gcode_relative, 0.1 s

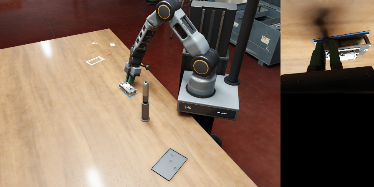R -21 -420 40, 25 -20 -95, 63 78 0, 12. Base. Camera 1202 -32 934, -76 -20 -61, -25 97 0

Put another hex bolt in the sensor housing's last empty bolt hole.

G91 G1 X-0.1 Y0.0 Z6.9
